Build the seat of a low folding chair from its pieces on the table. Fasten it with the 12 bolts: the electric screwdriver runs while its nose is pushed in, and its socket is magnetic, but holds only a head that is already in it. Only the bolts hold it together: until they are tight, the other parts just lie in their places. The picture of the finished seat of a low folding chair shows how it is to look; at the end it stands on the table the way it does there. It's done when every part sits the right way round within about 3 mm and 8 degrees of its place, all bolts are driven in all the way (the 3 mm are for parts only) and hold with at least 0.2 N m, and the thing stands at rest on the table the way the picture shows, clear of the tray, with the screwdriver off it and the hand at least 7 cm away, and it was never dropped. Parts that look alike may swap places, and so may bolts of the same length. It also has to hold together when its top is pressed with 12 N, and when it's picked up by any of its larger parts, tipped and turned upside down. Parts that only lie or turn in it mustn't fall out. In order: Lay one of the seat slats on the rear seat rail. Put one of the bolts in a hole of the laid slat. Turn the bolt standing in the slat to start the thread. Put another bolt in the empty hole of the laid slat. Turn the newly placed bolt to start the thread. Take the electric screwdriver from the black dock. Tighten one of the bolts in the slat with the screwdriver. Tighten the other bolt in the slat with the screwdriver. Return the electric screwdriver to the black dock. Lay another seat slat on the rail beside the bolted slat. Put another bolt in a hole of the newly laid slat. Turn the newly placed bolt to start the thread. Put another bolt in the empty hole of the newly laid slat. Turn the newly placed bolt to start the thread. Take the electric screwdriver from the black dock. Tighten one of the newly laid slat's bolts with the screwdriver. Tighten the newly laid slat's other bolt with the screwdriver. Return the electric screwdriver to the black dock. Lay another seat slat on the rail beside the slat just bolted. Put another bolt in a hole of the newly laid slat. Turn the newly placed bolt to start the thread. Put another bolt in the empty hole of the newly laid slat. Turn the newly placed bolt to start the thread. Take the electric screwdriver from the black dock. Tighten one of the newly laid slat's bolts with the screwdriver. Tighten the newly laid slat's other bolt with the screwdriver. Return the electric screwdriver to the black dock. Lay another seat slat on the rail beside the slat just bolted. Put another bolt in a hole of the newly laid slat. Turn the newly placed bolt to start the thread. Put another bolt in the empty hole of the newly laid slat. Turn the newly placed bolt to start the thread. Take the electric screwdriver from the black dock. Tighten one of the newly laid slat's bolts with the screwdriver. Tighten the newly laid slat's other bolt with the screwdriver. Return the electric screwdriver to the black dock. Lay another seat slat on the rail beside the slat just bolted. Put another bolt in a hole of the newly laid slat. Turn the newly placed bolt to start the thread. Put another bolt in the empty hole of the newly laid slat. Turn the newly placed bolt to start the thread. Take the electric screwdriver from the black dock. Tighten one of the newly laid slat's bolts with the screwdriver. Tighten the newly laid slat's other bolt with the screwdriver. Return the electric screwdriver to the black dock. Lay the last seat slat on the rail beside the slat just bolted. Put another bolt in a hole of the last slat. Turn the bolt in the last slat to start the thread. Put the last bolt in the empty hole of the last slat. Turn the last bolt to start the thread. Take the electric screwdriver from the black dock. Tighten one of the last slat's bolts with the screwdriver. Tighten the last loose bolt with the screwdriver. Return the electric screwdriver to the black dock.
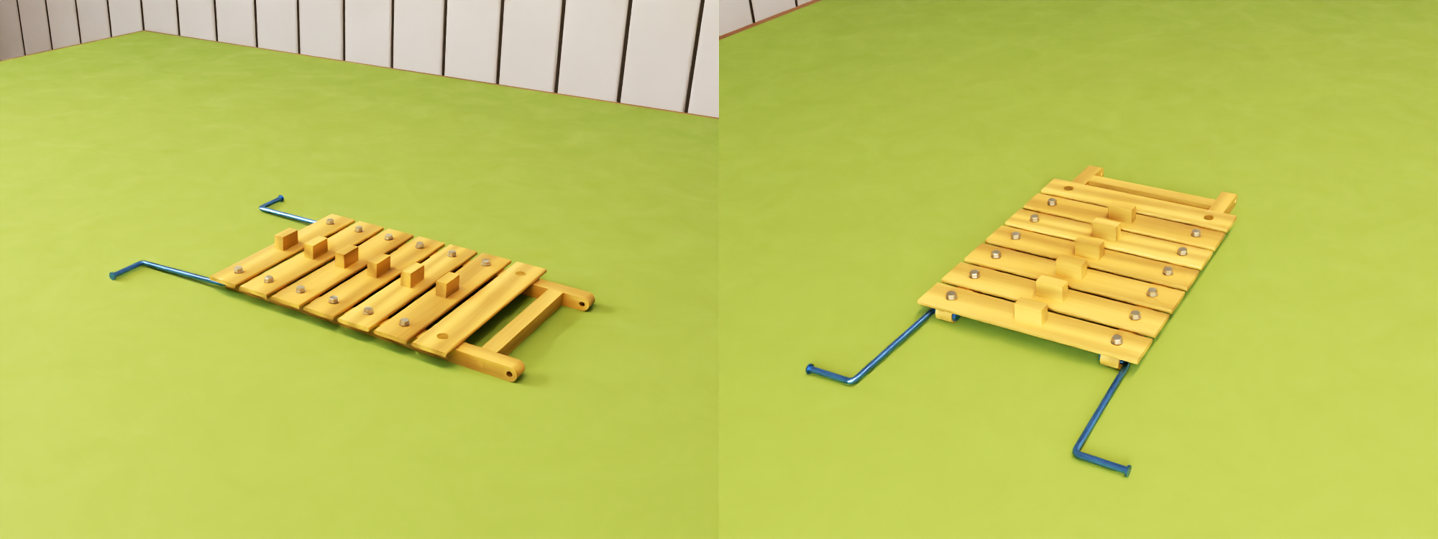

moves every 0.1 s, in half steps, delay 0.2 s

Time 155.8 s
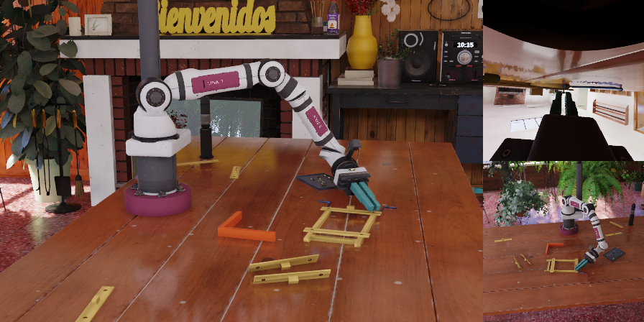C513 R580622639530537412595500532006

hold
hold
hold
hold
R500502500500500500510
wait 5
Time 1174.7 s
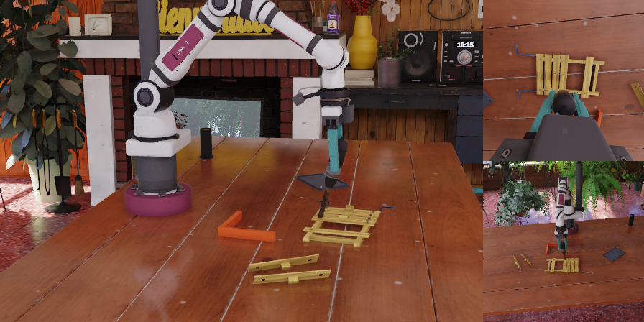C513 R553595624504600503464504407033

R519506487508500512500
R516506493506500509500
R511502496
R505496497
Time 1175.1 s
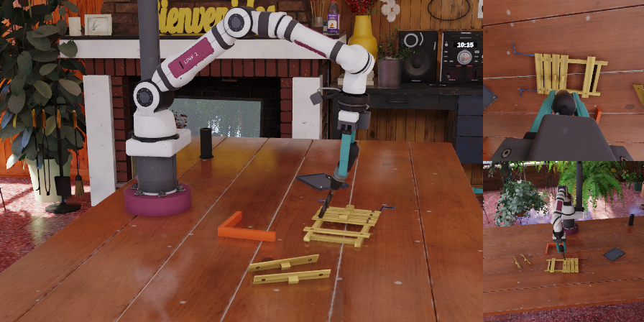C513 R557596622494599510463507407033

R505488497
R507480497
R509476496
R511476496498500498500
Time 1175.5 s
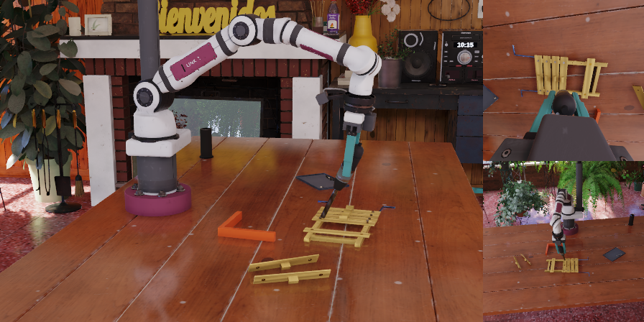C513 R559595621492599511463508407033

R515478497494500491500
R521480498489500484500
R525482499486500477500
R529484498483500472500
